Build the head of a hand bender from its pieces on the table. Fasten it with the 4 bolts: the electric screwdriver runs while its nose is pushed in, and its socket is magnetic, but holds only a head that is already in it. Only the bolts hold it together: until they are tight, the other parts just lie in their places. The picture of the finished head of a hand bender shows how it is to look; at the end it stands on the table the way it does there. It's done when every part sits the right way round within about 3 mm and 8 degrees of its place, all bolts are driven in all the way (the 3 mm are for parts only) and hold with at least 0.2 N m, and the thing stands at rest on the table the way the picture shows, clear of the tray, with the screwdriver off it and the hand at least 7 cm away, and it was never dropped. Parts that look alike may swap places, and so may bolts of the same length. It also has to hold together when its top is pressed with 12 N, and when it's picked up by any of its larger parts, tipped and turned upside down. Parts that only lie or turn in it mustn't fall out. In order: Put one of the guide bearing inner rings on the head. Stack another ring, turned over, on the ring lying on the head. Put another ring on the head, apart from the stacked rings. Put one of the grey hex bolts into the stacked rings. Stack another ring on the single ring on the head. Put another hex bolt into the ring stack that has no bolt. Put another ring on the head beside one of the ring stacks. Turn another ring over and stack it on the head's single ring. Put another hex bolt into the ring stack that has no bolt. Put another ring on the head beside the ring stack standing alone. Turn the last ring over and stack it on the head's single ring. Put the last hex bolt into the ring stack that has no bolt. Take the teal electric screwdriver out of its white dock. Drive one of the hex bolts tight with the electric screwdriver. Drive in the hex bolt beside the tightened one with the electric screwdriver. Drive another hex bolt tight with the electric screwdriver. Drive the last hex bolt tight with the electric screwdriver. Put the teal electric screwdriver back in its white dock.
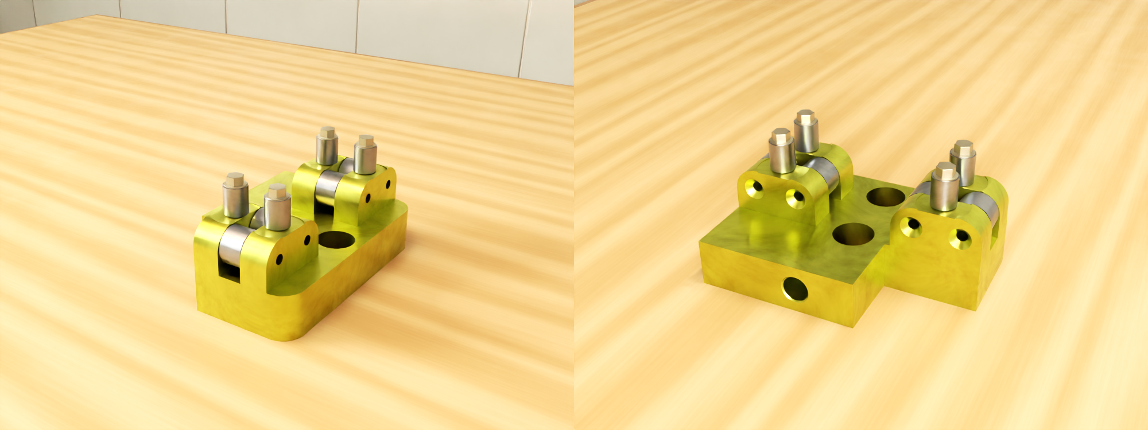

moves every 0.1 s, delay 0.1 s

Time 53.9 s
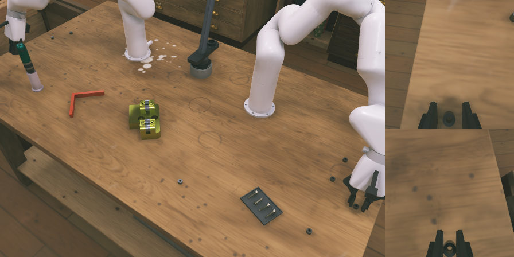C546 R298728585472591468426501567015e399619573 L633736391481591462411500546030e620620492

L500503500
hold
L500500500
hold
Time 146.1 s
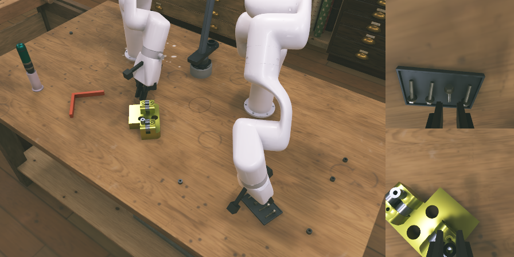C546 R455717495471591469426499567015e459604598 L556731395526594522435500576017e556614469

hold
hold
hold
hold
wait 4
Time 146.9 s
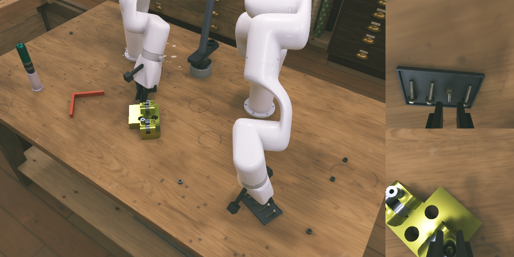C546 R455719495471591469426499567015e459604597 L556731395526594522435500576017e556614469

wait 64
R500502500 L500503500
R500504500 L500507500
R500506500 L500510500500499500500
R500506500 L500509500
R499505500 L500509499
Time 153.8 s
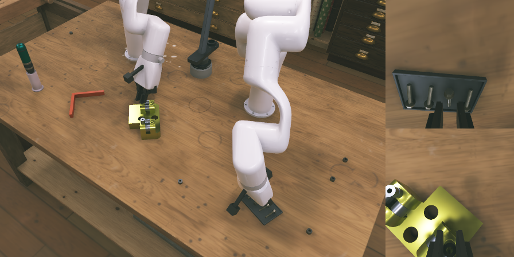C546 R455720495471591469426499567015e459605596 L556733395526594522434500575017e555615468

R500504500 L499508499
R500503500 L499505499
L500501499
hold
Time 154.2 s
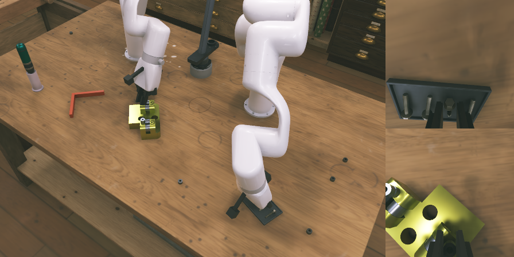C546 R455722495471591469425499567015e460605594 L555736394526594522434500575017e555616466

L500500501500500500490
L500500500
hold
hold
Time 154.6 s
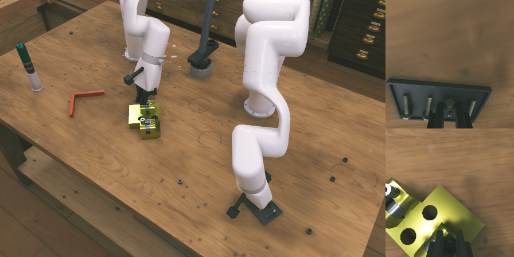C546 R455722495471591469426499567015e460605594 L556736395526594522434500575014e555616466

hold
hold
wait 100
R500500500500500500514
R500500500500500500508
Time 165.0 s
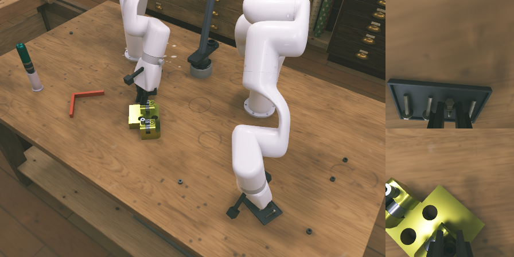C546 R455722495471591469426499567015e460605594 L556736394526594522434500575014e555616466

hold
hold
R500497500 L500497500
R500491500e490496505 L501490500
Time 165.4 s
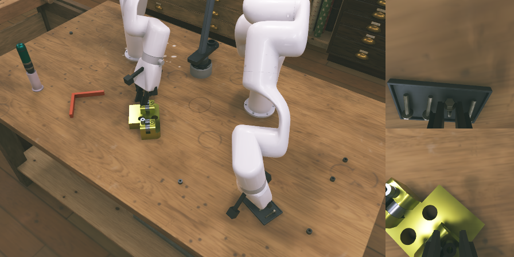C546 R455722495471591469426499567023e460605594 L556736394526594522434500575014e555616466

R497481501500500500507 L500480500
R493471503 L497470501
R484469508 L487469506497498503500
R470473515 L473475512494496507500
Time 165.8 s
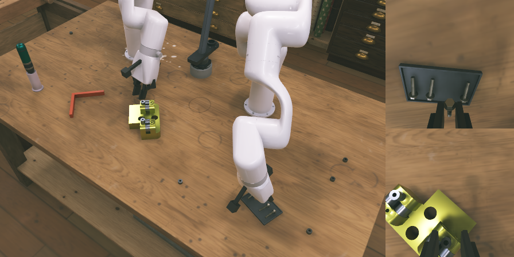C546 R453713496472591468425500566031e456604600 L555727395525594521434501575014e556614470

R458478521 L462483518491494510500
R455481522500501500500 L454487521490493511500
R454483521 L454487521489492512500
R453483522501501500500 L452488522488493512500
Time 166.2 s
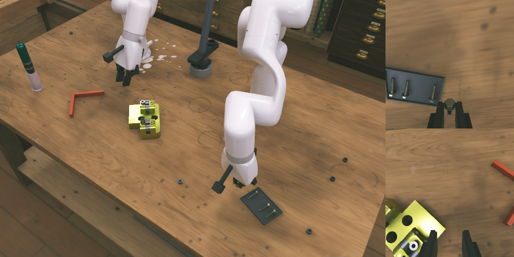C546 R436704504472591468426500567030e458605616 L538719402510599510427500568014e560607482

R455483522501501500500 L453487521487493511500
R455482522 L452487522487493511500
R455482522 L454487523486492511500
R455481522500501500500 L455488526486492511500
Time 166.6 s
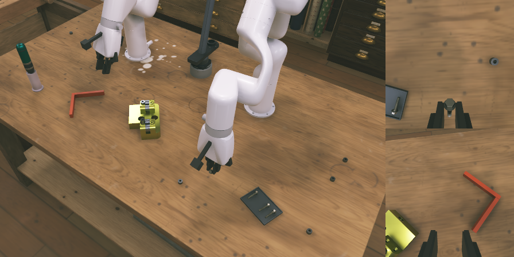C546 R417696513472591469426500567030e458609627 L518714411494600492420500560014e565602495

R455482523 L456489529485492510500
R455482523 L459490529485492510500
R455483524500501501500 L461491531485493509500
R456485525 L464491532485493509500
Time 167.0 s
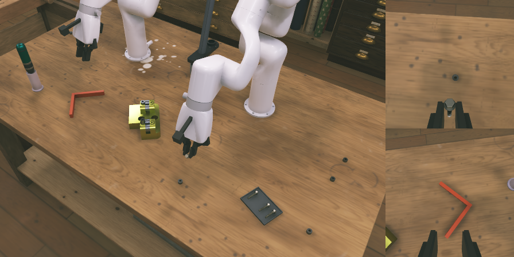C546 R398689522472591469426501568030e460612634 L500709423483594469414501550014e570601505

R457487526500502500500 L464490534486493509500
R460491528 L468493535487493508500
R462494530 L470495535486493507500
R463494534501501501500 L471497537485493506500e489503522
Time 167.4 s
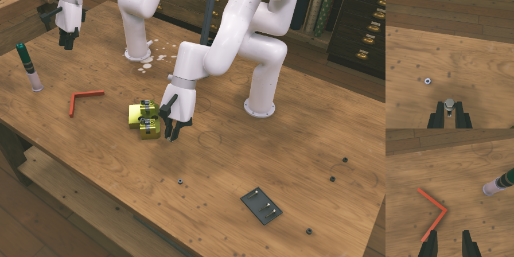C546 R381684533472591469427501569030e461613635 L486706437477583449409500541014e570601513

R464495537 L469496540485492506500
R467499539 L470496541485492505500
R469503543500501500500 L469495544483492505500
R474505542500501500500 L472496542483492504500
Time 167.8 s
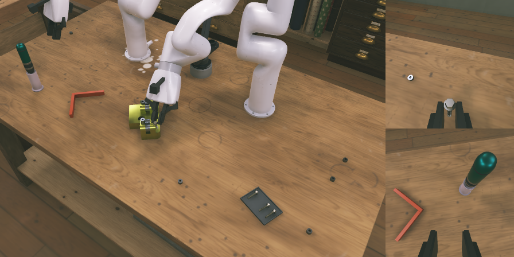C546 R366683549471591470428500569030e463614636 L473704453477567430405501531014e566602520

R477507543 L473495542484493505500
R480510544 L476497537486494505500e459511425
R481512546500501500500 L480503532488494503500
R484516549500502500500 L488518520492495501500
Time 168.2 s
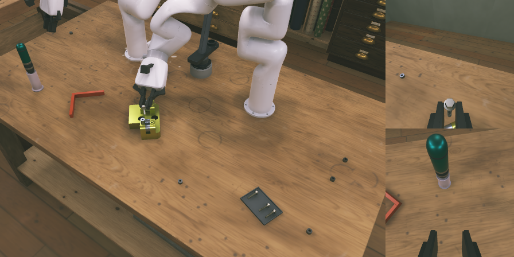C546 R356686568471591470428500570030e465616636 L462703469480550416403499523014e556603501

R487519548 L496527509
R490522550 L500526503498499499500
R493520548 L500516502
R494521549501501500500 L500509501
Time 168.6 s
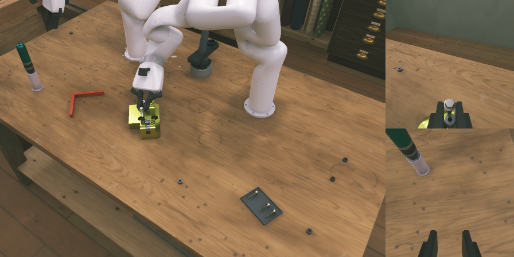C546 R351694588471591470429501571030e467616636 L460712473483545412402500519014e539612487

R494522549
R494523548
R494523550
R494523548500501500500 L500500499500500500500
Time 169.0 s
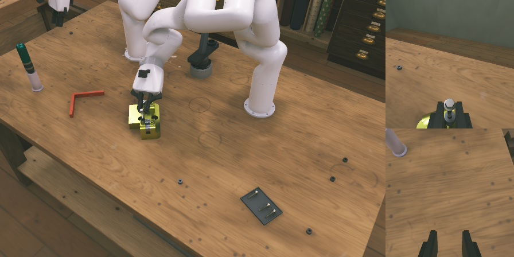C546 R348704609471591470429501571030e466615635 L460713473483545412402500519014e537613486

R494522546
R494521547501501501500
R495522548501501501500
R495522548
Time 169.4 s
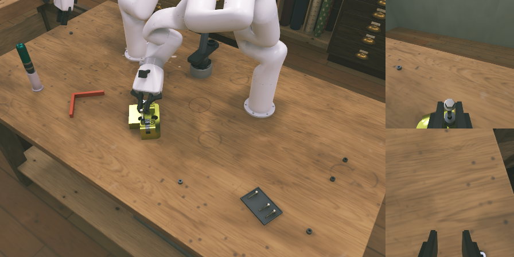C546 R346713628470591470430501571030e459614637 L460713473483545412402500519014e538613486

R494522547
R495523536501501500500
R496525524
R498521511
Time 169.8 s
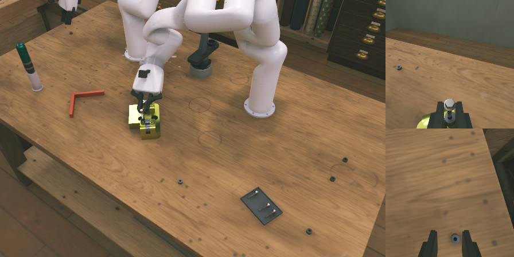C546 R344723645470591470430501572030e450615643 L460713473483545412402500519014e538613486

R500513505
R501506500
hold
hold
